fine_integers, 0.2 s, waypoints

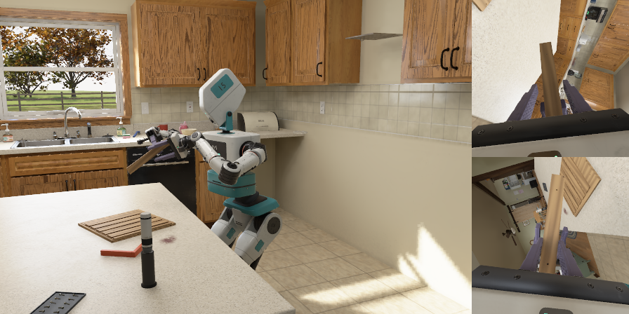R 426 -124 289, 37 90 -22, -51 0 -86, 37. L 461 -96 269, 56 -77 -31, 49 1 87, 62. Base. Camera 1419 1852 594, -60 -78 -16, -79 61 -1
42619,-12424,28886,-16196,7582,747,3672,46073,-9581,26889,16344,9455,1469,6163,0,0,0

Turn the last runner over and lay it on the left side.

42607,-12413,28906,-16193,7577,748,0,46075,-9563,26858,16256,9452,1420,2163,0,-2,-1
